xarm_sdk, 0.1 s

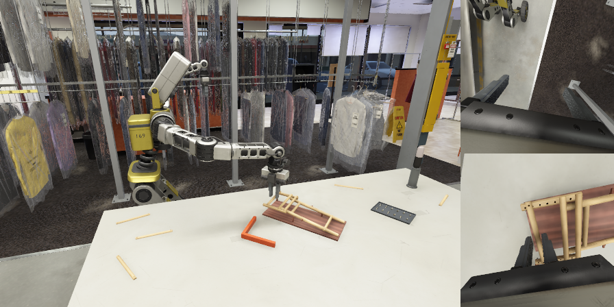R 499 -505 74, 0 1 -100, 68 -74 -1, 19. L 361 439 416, 0 0 -100, -1 100 0, 110. Base. Camera 69 -1430 630, 23 91 -34, 97 -25 -2
right.set_servo_cartesian([499.4, -505.1, 73.5, -179.7, -0.3, 42.6])
right.set_gripper_position(146)
left.set_servo_cartesian([360.8, 438.9, 416.0, 179.9, -0.1, -179.5])
left.set_gripper_position(850)
base.move(0.0, 0.0, 0.0)

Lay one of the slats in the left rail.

right.set_servo_cartesian([500.6, -505.5, 68.7, -179.8, -0.4, 42.6])
